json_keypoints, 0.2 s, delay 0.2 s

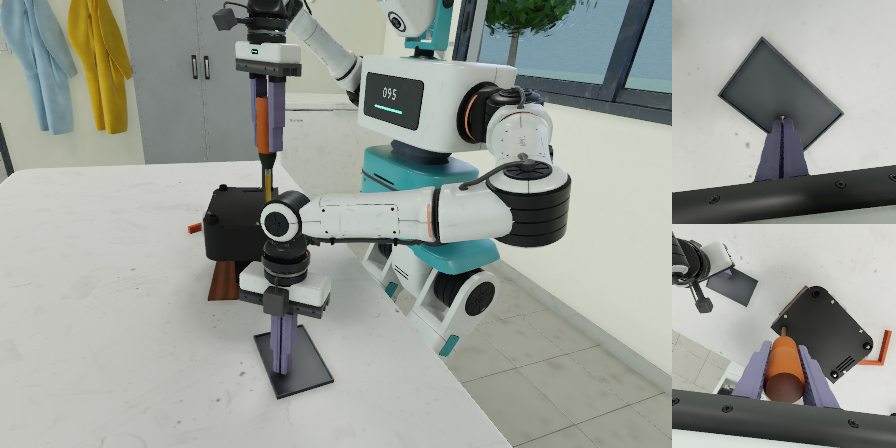R 431 31 1088, 0 1 -100, 26 -97 -1, 36. L 489 256 779, 3 2 -100, -72 70 0, 2. Base. Camera 676 717 1257, -46 -79 -41, -88 48 6
{"right": {"points": [431.5, 29.6, 1207.7, 423.9, 57.9, 1087.9, 438.4, 3.3, 1087.4]}, "left": {"points": [486.2, 253.5, 899.4, 481.7, 263.9, 779.4, 497.2, 248.7, 779.5]}, "base": [0.0, 0.0, 0.000]}

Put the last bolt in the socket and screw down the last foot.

{"right": {"points": [430.2, 33.7, 1202.7, 427.5, 43.4, 1082.7, 432.7, 23.7, 1082.7]}, "left": {"points": [482.4, 264.9, 955.4, 476.1, 245.4, 836.8, 492.1, 233.7, 839.5]}}
